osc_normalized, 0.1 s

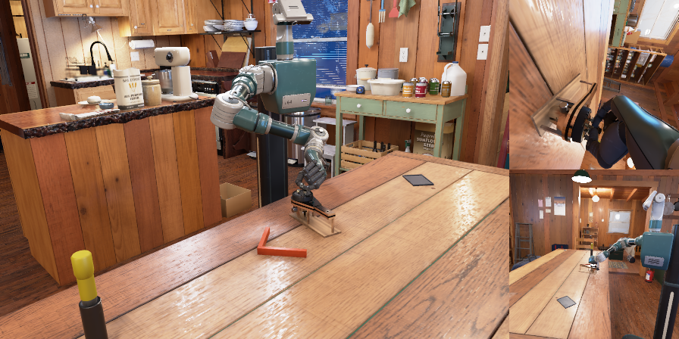R 575 -244 100, 14 -84 -52, 99 16 1, 0, tips 18 38 106, 19 54 107, 7 45 63, -10 43 56, -22 42 51. Base. Camera 1627 -869 558, -87 39 -30, 42 91 -4

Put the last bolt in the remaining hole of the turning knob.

[-0.001, 0.008, 0.000, -0.077, -0.023, 0.001, 1.00, 0.000, 0.000, 0.000, 0.000, 0.000, 0.000, 0.000, 0.000, 0.000, 0.000, 0.000, 0.000, 0.000, 0.000, 0.000, 0.000, 0.000, 0.000]
